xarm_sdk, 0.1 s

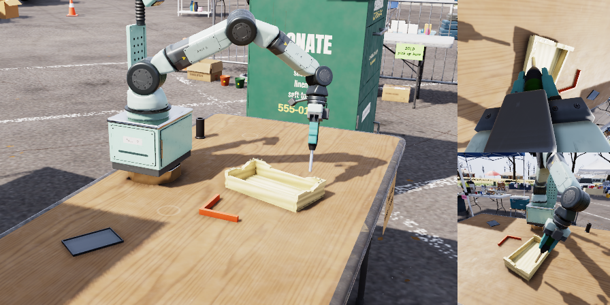R 561 133 178, 7 -36 -93, 15 -92 37, 33. Camera 987 -1631 770, -37 87 -34, 92 39 2
arm.set_servo_cartesian([560.6, 132.6, 178.0, 158.5, -0.5, 9.3])
arm.set_gripper_position(297)

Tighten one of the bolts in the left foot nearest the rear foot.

arm.set_servo_cartesian([518.8, 137.9, 186.4, 163.6, -0.5, 9.2])
arm.set_gripper_position(1)
